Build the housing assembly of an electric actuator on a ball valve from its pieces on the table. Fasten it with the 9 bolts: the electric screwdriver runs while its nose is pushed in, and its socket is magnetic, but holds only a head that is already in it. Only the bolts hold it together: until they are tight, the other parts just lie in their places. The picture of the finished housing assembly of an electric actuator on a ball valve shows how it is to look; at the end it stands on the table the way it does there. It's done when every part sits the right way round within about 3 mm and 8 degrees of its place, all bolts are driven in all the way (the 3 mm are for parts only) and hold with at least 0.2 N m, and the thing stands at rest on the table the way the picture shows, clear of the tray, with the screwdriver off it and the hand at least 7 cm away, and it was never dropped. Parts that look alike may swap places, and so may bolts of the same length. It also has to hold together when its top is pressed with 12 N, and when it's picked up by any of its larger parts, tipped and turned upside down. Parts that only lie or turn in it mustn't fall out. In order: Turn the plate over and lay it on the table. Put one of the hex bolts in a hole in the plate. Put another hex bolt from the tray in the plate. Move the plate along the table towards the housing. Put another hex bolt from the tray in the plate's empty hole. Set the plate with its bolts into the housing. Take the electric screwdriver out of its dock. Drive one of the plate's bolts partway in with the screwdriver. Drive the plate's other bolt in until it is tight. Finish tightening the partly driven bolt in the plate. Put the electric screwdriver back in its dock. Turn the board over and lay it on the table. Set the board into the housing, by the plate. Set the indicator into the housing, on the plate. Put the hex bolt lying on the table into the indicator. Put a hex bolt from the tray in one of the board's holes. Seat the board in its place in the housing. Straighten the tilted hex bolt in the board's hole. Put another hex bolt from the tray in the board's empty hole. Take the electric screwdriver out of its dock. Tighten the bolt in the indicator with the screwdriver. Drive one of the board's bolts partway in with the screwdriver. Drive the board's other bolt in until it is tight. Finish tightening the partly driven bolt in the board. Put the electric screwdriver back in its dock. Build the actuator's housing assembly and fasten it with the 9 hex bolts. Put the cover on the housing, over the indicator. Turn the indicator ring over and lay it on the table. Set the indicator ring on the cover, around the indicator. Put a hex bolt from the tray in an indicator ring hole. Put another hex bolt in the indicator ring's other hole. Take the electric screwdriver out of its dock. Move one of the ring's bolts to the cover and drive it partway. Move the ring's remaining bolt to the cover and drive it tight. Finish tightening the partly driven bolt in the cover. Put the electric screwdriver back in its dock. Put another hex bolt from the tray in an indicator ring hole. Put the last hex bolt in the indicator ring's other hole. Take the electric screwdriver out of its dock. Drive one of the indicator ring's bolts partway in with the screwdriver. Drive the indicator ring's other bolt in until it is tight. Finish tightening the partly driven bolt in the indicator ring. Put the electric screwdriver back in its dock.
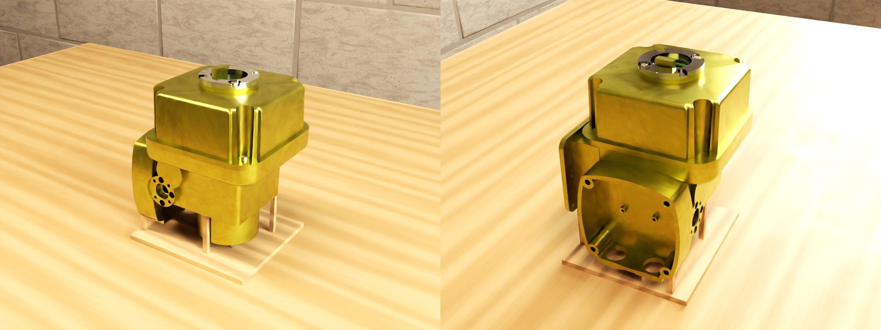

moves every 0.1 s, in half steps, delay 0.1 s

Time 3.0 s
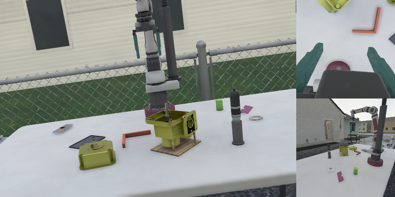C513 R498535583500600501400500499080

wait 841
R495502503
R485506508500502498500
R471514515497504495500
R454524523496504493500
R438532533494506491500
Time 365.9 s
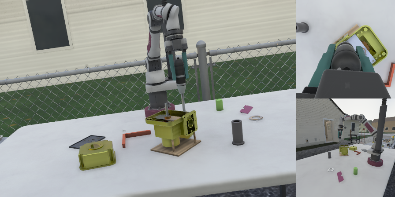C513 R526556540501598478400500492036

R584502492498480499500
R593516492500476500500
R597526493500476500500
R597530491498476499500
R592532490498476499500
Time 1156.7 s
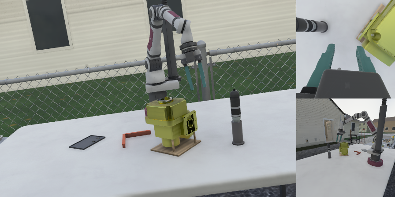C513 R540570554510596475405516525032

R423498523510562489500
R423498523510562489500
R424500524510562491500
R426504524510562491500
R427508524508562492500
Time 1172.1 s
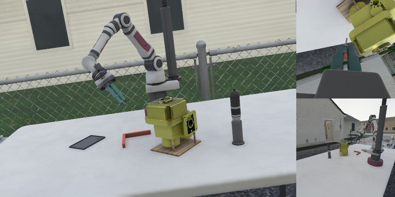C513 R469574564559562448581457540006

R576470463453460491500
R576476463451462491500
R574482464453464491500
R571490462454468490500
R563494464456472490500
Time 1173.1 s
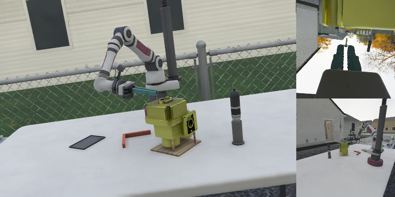C513 R501568548590518460541498591006

hold
hold
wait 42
R501502504496500499500
R501506506491498498500
R501510506492498500500
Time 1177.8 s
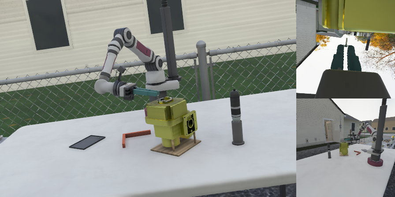C513 R502569548590515460540501591006

R500510502
R500506500
hold
hold
hold
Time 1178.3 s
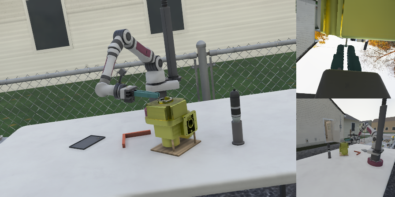C513 R502571548591514460540503592006

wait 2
R500502500
R500506500
R500506500
R500506500
R500506500
hold
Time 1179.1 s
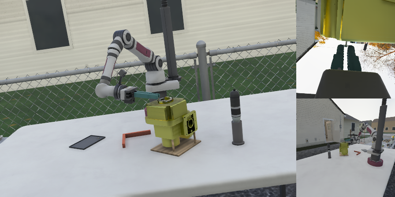C513 R502572548591514460540503592006

hold
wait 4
R500500500500500500515
R500500500500500500505
hold
hold
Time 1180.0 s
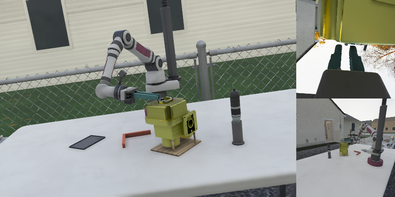C513 R502572548591514460540503592012

hold
hold
hold
hold
hold
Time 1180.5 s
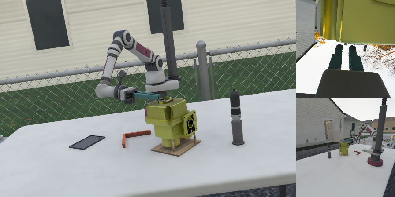C513 R502572548591514460540503592011

hold
hold
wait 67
R500498500
R500494500
R493490506499502504500
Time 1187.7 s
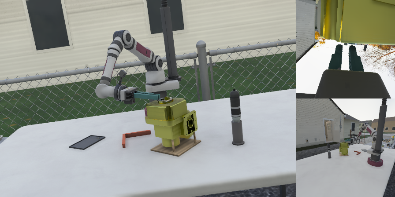C513 R502572548591514460540503592011

R484486510498504511500
R470484520499506521500
R456486529497510532503
R436496542498512542500
R420506552500514549500
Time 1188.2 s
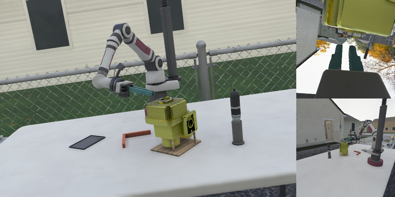C513 R495568552585527455544511589011

R415516555501512555496
R415526555506510558500
R415538555511508555500
R413546556513506553500
R415552557516506552500
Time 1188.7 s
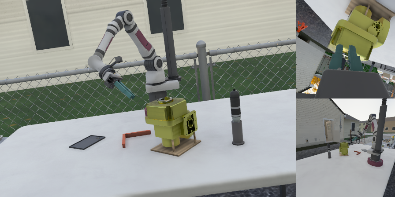C513 R472574567557564448543532585010

R419558558520504549500
R423562557523502544500
R425564555526502539500
R429568554527502537500
R430570552529500534500
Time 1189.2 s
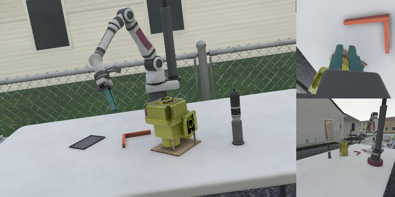C513 R448592584520590462531531590010

R436572550528498530500
R437574548529498528500
R443572545528500524500
R450566541526500521500
R461556534520500516500
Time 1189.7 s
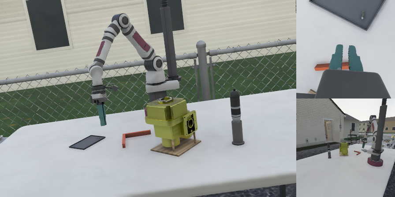C513 R431612597498599486524514596010

R469546526515500511500
R479532517512498507500
R488520509
R495510503503500503500
hold
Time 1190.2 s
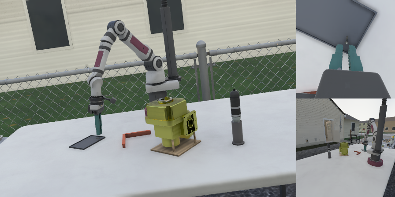C513 R425621603491600496522505597010

hold
hold
hold
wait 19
R500502500502500500500
R498510500508502498500
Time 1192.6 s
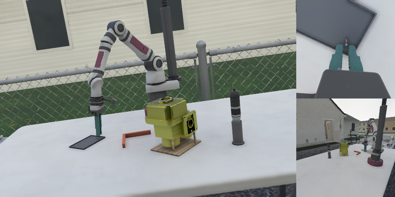C513 R425621603490599497522505597010

R498516500512502497500
R499516502
R500514502502500500500
R500510500
R500508498
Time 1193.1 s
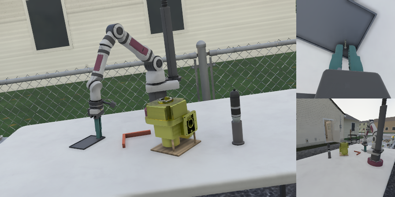C513 R425625603491600503523499597010

hold
R500500500500500500490
hold
hold
hold
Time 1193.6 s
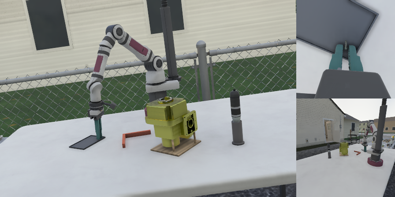C513 R425625603491600503523499597007

hold
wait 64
R502496500500498500500
R504490499500496502500
R512480499503488503500
R522468499505478505500
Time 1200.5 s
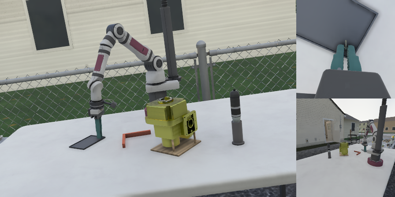C513 R426623603490599503518499598006

R534458498506466509500
R544452496509456510500
R550448494513448511500
R553448491513444513500
R553450489516442515500
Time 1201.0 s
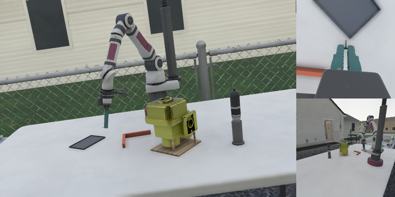C513 R438610601476597504476490597006

R551450488516442515500
R549454488518442514500
R546456487518442516500
R545458483518444516500
R543458483520444516500
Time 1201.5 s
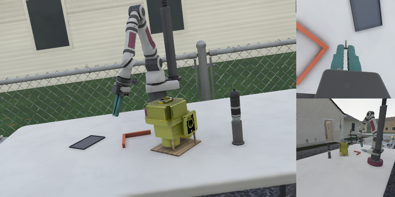C513 R451596597459591502433469567006

R543460483521444518500
R543464482523444517500
R542466480523446517500
R541466476523446519500
R540468476524448521500
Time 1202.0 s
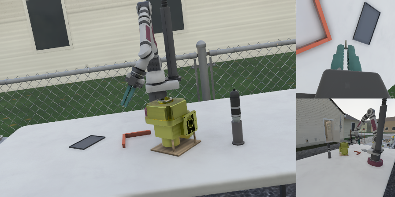C513 R463586592444583494418446517006

R540470476526448523500
R539470474526448523500
R539472472526450523500
R541474472526450525500
R538476470526450525500
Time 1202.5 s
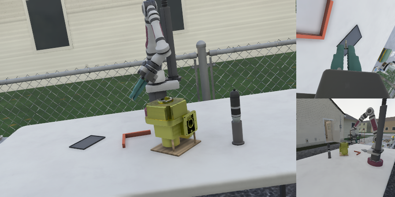C513 R473578586433573484433432469006

R540476468527452526500
R539476466527454528500
R541480464528454530500
R544484461528454530500
R546486458526456533500
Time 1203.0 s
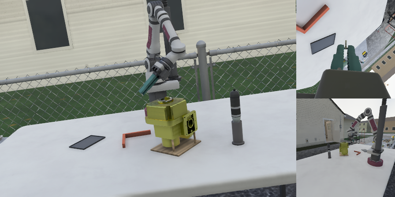C513 R486572575425558469481435426006

R546486458527456535500
R547488456527458535500
R548490453527460537500
R550492451528460539500
R550496451528462539500
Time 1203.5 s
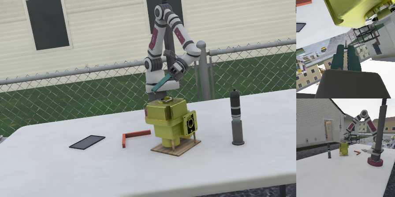C513 R498569565423544454527457414006

R550500451526464539500
R550502451524466540500
R545504456521472534500
R534508463515478527500
R523508474509486519500
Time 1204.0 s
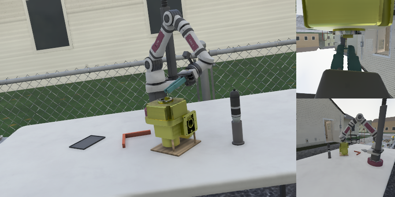C513 R511569552425529440561493421006

R513506485505492511500
R507504494503496503500
hold
hold
R498500499500500500500
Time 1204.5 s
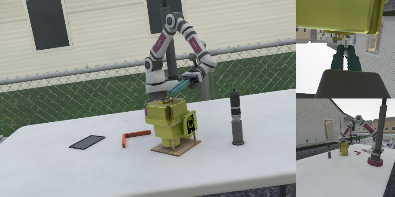C513 R513570549427526437565500424006

hold
R500500500
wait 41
R500500500498500499500
R502504501493502496500
R502506501490504494500
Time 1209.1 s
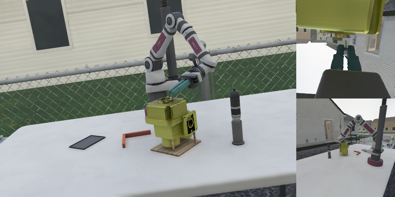C513 R513570549427526437565499424006

R500506500
R500506500
hold
hold
hold
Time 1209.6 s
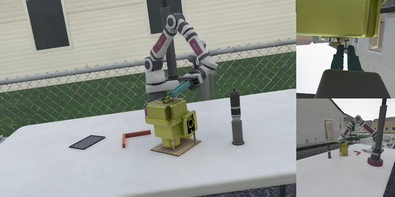C513 R514572549427525437564494423006

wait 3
R500502500
R500504500
R500504500
R500504500
hold
hold
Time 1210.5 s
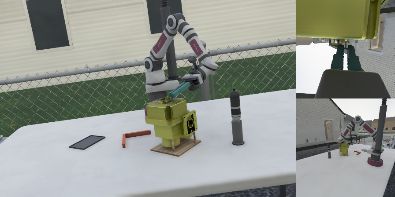C513 R514572549427525437564494423006

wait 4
R500500500498500500500
R500500498
hold
hold
hold
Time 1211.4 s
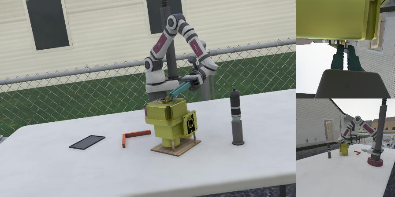C513 R514573549426524437564494423006

hold
R500500500500500500515
R500500500500500500504
hold
hold
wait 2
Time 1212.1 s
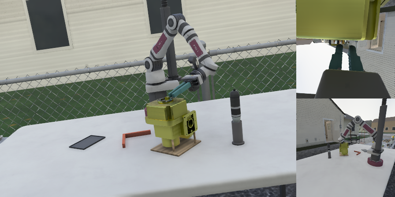C513 R514573549426524437564494423010

hold
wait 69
R500498500
R500494500
R502490501499502496500
R509488502498506490500
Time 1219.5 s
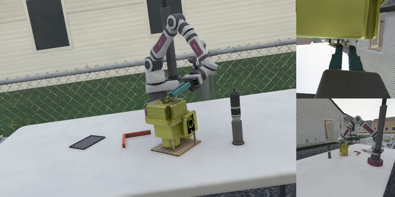C513 R514572549426524437564493423010

R517486502496514482500
R525484502495520472540
R532488503493526463540
R540496503492530457540
R544500504491532453540
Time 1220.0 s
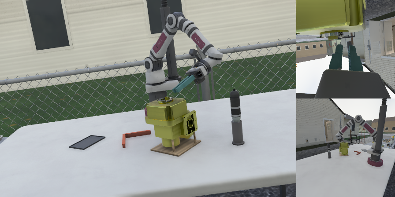C513 R520568550424541449545475414020

R544502504491534453528
R546502503491534453500
R546502503490532451500
R548504503490532451500
R549504500490534451500
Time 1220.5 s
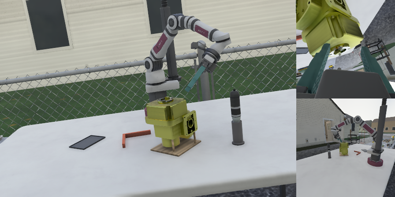C513 R533569551436570467500457410055

R549504499488534451500
R551504498488532451500
R553504498490532451500
R551506498492534448500
R550506496492534448500
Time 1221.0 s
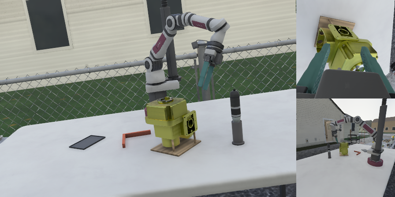C513 R547570551461589475457459420055

R554506493492532450500
R553510489492532450500
R551516488495532452500
R546518487496528456500
R540518486496522464500
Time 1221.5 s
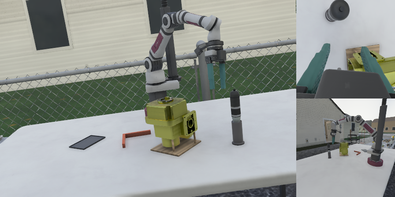C513 R562573549497597476420483442055

R530516489496514474500
R519512491498508484500
R509508494500504492500
hold
hold
